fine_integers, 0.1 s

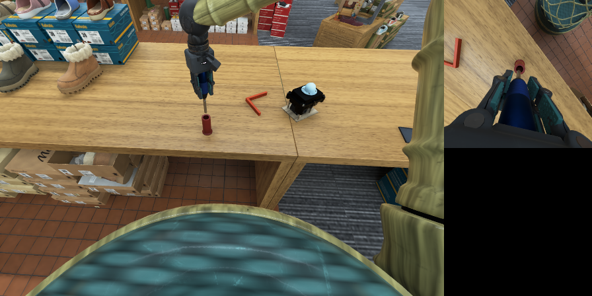R 696 105 232, 2 -1 -100, -53 85 -2, 31. Base. Camera 124 4 656, 59 3 -81, 6 -100 0
69619,10489,23238,-8622,30013,-247,3128,0,0,0

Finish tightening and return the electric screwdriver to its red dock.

69547,10541,22630,-8753,29977,-241,0,3,0,1
